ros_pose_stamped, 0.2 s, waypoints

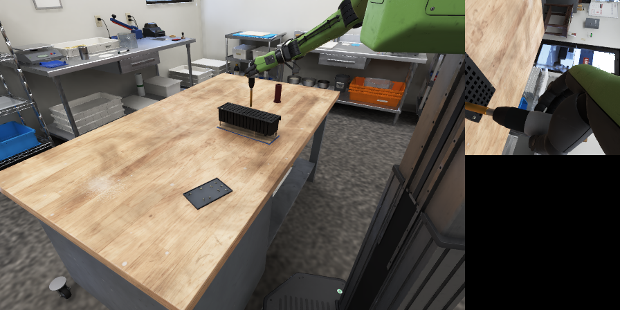R 394 -689 282, 62 -59 -53, 69 72 0, 28, tips 14 25 124, 23 68 125, 6 67 125, -10 43 56. Base. Camera 276 517 606, 15 -83 -54, -99 -17 0
pose: {position: {x: 0.3937, y: -0.6889, z: 0.2818}, orientation: {x: 0.326, y: 0.811, z: -0.180, w: 0.452}}
gripper: {position: 0.0281}
thumb: {thumb_x: 0.0140, thumb_y: 0.0245, thumb_z: 0.1241}
index: {index_x: 0.0232, index_y: 0.0681, index_z: 0.1254}
middle: {middle_x: 0.0060, middle_y: 0.0672, middle_z: 0.1251}
ring: {ring_x: -0.0099, ring_y: 0.0428, ring_z: 0.0557}
base: {forward: 0.0000, left: 0.0000, turn_left: 0.000}

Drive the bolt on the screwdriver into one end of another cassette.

pose: {position: {x: 0.3928, y: -0.6893, z: 0.2837}, orientation: {x: 0.320, y: 0.811, z: -0.181, w: 0.455}}
gripper: {position: 0.0135}
thumb: {thumb_x: 0.0146, thumb_y: 0.0446, thumb_z: 0.1180}
index: {index_x: 0.0219, index_y: 0.0576, index_z: 0.1227}
middle: {middle_x: 0.0055, middle_y: 0.0587, middle_z: 0.1221}
